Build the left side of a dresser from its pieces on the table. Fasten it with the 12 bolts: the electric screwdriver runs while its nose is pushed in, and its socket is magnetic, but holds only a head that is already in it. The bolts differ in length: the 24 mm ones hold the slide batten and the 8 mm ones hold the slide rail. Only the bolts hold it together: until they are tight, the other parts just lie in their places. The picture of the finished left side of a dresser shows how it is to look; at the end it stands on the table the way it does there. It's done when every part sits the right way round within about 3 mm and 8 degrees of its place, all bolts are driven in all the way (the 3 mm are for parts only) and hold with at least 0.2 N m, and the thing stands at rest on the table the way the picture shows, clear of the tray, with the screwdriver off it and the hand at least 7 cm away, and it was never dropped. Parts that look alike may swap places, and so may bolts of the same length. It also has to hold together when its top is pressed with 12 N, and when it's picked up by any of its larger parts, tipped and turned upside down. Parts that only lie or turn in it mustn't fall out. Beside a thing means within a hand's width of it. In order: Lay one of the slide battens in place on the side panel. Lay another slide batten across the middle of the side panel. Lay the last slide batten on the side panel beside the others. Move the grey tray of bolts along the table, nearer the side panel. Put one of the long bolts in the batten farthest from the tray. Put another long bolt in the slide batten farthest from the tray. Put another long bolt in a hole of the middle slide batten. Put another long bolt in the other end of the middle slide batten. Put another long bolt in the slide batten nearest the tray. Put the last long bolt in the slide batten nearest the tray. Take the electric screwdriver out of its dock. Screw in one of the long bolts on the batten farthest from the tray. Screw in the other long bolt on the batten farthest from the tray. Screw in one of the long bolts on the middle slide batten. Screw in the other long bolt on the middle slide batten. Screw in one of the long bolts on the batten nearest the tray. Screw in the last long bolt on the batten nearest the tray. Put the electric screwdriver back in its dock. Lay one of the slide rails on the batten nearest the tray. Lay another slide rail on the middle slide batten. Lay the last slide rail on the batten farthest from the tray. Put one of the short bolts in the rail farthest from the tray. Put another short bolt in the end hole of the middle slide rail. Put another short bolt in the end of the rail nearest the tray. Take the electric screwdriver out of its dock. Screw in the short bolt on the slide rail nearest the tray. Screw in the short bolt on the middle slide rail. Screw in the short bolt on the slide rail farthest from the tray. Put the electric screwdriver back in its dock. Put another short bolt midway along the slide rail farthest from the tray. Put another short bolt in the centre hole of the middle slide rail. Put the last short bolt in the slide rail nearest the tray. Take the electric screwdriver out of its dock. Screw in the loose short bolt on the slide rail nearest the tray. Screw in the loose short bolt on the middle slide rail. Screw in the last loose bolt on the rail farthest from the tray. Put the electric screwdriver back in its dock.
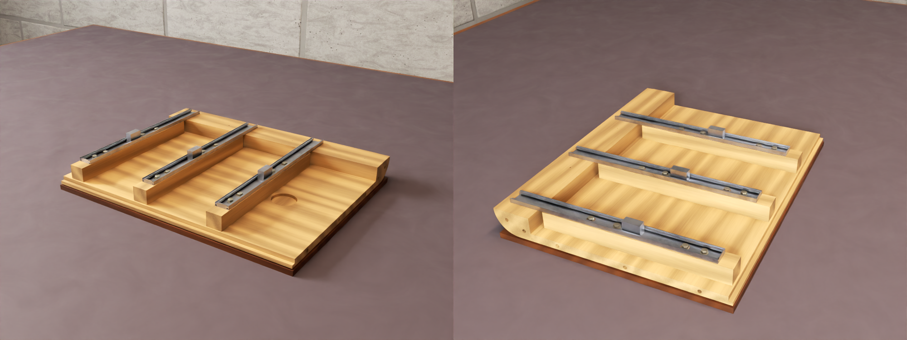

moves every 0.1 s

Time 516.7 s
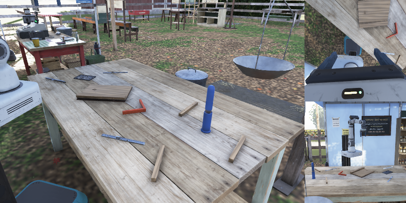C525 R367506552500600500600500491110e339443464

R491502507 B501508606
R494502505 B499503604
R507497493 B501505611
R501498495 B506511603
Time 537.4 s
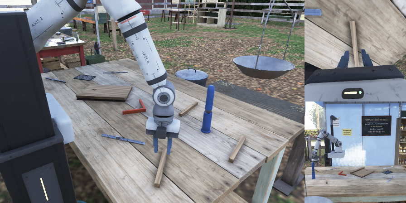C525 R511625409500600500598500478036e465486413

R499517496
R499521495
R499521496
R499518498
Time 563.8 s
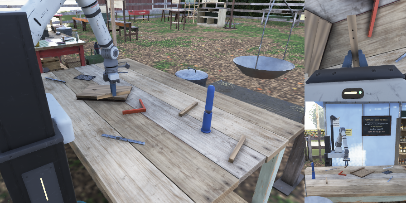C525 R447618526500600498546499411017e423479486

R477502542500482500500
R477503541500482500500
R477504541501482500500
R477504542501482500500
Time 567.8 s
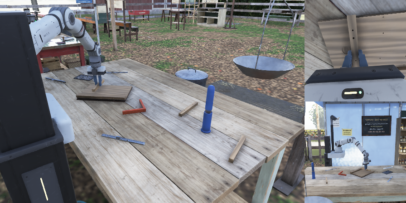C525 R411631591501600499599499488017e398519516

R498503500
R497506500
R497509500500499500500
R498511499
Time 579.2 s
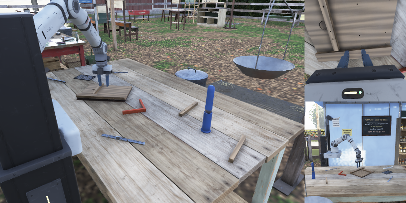C525 R427621565500600501599500486035e413503495

R529491457502503502500
R529491456502503501500
R528491455502503501500
R527492456502503502500
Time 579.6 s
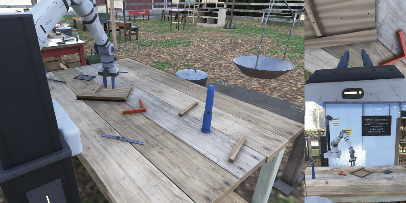C525 R440618546497600505598503482035e422490485

R526492456502503501500
R527493457502503501500
R528493457502504501500
R530494458502504501500
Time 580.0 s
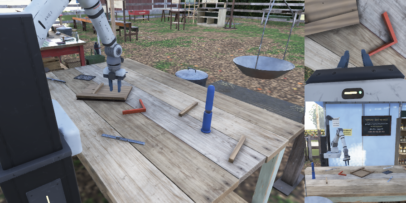C525 R450615530496600508597506478035e430480474

R530494458502503501500
R530494459502503500500
R531494459503504500500
R533495458503505500500
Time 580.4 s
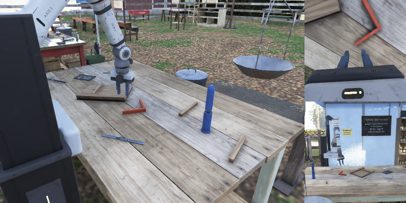C525 R465612509495599513596509472035e438475463

R536496459503505500500
R537497461503504499500
R539498464503504499500
R540499466503504499500
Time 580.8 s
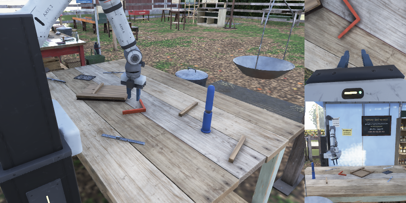C525 R479611494496598518594510467035e448472451

R542501468503504499500
R544502471503504498500
R545503472503505498500
R546504473503505498500
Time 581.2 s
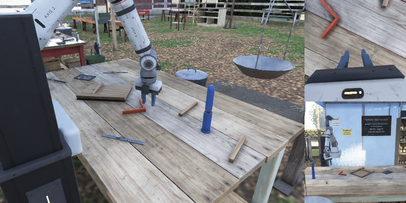C525 R500611479500597524591510461035e458475441

R546504474503504497500
R546504475503504497500
R546504476503504497500
R546505477502504497500
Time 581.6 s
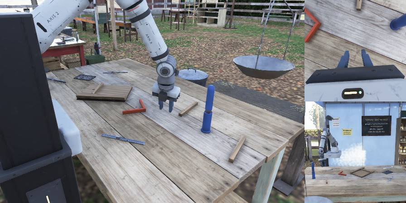C525 R520613468505596529589509456035e467481433

R546506478502504497500
R546506478502504497500
R547506478502503497500
R548506477502503497500
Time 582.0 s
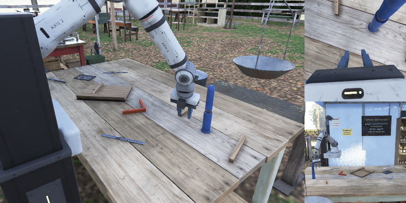C525 R540616459510595531587507451035e476489426

R548506477501504497500
R549507477501504497500
R549507478501503497500
R548507478502503497500
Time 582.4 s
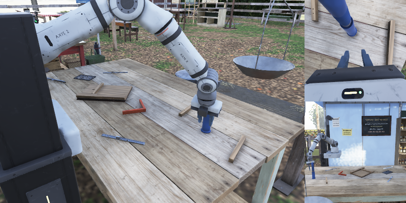C525 R561619449515594532585505447035e484502419

R548506477502504496500
R547507476501504496500
R544507478500503497500
R540507480500503497500
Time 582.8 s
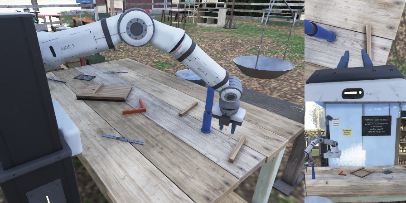C525 R581622438520592533582502443035e491518413

R530505486501502497500
R519503491501502498500
R510501495
hold
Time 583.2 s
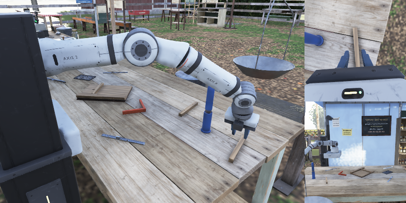C525 R591623434523591533581501441035e493530410

hold
hold
hold
hold
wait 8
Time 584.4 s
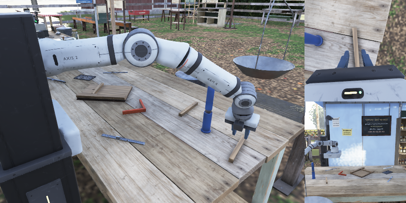C525 R591623434524591533581501441035e493530410

R500503500
R500507501
R501514501
R502519501
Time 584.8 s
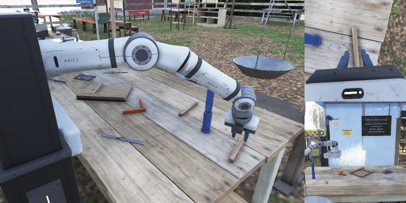C525 R591628434523591533581501441035e494533410

R501522500
R501520500
R501516500
R500512500
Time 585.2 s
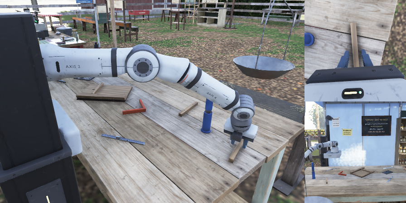C525 R592636434523591533581501441035e494541410

R500508500
R500505500
R500502500
hold
hold
